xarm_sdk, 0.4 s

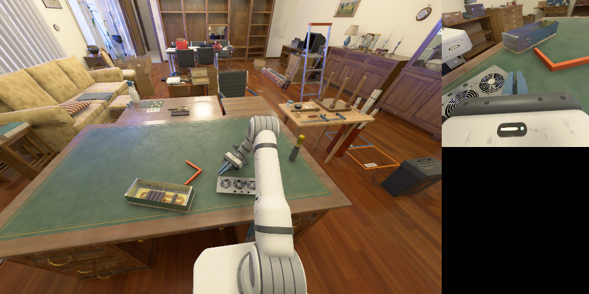R 531 76 48, -53 79 -30, 83 56 0, 6. Base. Camera 7 140 709, 74 -9 -66, -12 -99 0
arm.set_servo_cartesian([531.5, 75.9, 48.5, 179.7, -72.7, 124.2])
arm.set_gripper_position(48)
base.move(0.0, 0.0, 0.0)

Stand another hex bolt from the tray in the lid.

arm.set_servo_cartesian([525.4, 84.7, 44.5, 179.7, -72.7, 124.2])
arm.set_gripper_position(32)
base.move(-0.1, 0.0, 0.0)
